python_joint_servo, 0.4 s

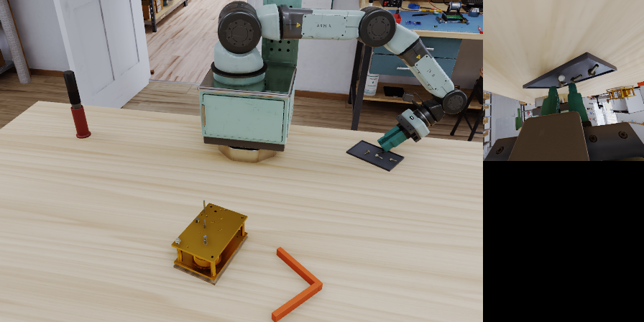R joints -103 84 -10 52 1 95 -12, -34 421 37, 26 -73 -63, 94 33 0, 18. Camera 1126 196 719, -81 -16 -56, -19 98 0
arm.servo_j([-1.797, 1.470, -0.178, 0.902, 0.012, 1.650, -0.218])
arm.gripper.move(0.018)

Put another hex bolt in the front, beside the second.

arm.servo_j([-1.795, 1.475, -0.175, 0.899, 0.013, 1.645, -0.218])
